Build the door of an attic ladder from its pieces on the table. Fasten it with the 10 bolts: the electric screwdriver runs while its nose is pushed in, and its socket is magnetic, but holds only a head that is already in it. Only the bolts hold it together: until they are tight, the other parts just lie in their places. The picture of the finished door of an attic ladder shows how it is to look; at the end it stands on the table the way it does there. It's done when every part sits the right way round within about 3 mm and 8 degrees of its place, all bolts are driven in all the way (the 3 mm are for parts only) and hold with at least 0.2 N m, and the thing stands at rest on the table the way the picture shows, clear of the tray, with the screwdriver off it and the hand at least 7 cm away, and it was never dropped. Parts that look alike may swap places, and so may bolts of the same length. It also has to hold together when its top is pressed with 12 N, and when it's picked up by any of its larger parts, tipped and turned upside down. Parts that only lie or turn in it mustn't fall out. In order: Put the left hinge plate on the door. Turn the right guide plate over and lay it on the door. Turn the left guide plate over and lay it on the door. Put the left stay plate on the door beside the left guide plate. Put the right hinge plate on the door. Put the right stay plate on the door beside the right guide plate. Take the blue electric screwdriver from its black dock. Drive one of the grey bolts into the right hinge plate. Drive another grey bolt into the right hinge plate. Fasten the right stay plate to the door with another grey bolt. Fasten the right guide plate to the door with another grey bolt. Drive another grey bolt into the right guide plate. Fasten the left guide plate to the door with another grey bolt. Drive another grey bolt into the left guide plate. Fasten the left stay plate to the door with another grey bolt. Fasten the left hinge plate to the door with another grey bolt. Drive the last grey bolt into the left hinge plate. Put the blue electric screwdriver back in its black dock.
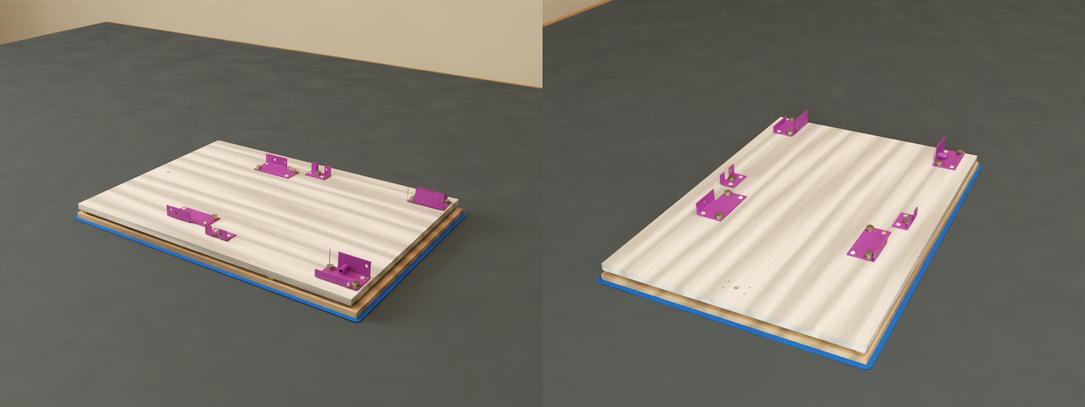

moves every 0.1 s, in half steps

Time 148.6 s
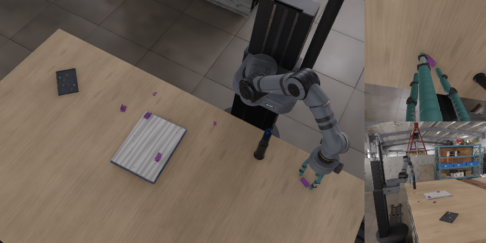C557 R639861413499600500412499452064e609757455

R501510502
R500512500
R500510500
R500506500
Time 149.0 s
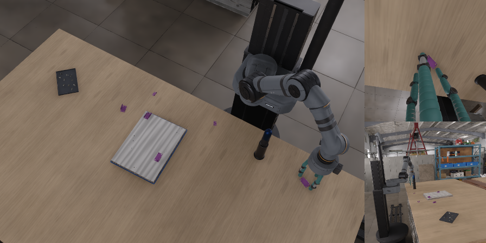C557 R639863413499600500413499451064e609758454

hold
hold
R500500500500500500485
hold
hold
